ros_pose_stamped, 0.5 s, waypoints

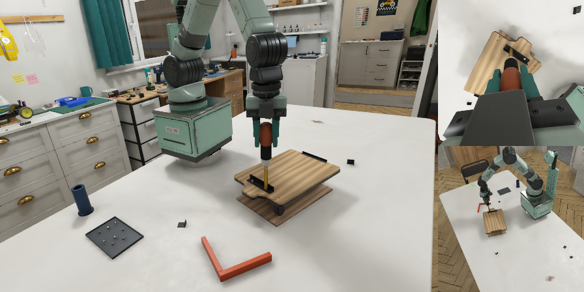R 422 -195 236, -1 0 -100, -89 -46 1, 34. Camera 717 -763 517, -57 71 -41, 80 59 -8
pose: {position: {x: 0.4221, y: -0.1947, z: 0.2357}, orientation: {x: 0.855, y: -0.519, z: -0.003, w: 0.003}}
gripper: {position: 0.0343}

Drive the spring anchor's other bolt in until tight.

pose: {position: {x: 0.4218, y: -0.1946, z: 0.2383}, orientation: {x: 0.854, y: -0.520, z: 0.000, w: 0.003}}
gripper: {position: 0.0004}
